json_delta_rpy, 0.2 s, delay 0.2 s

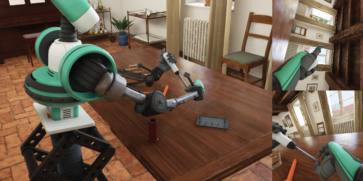R 699 23 83, 2 85 -52, 96 12 24, 0, tips 16 37 106, 18 59 108, 6 45 70, -10 41 62, -21 39 56. L 674 130 281, 50 -36 79, -76 -63 19, 0, tips 69 -94 79, 21 -36 78, 5 -29 67, -11 -27 64, -27 -33 69. Base. Camera -230 -1033 706, 44 79 -41, 86 -50 -4

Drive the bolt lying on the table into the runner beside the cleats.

{"right": {"grip": 0.08, "middle": {"middle_x": 0.3, "middle_y": -0.2, "middle_z": 1.3}, "ring": {"ring_x": 0.0, "ring_y": 0.1, "ring_z": 1.1}, "little": {"little_x": -0.2, "little_y": 0.1, "little_z": 1.5}}, "left": {"middle": {"middle_x": 0.0, "middle_y": 0.4, "middle_z": -1.2}}}
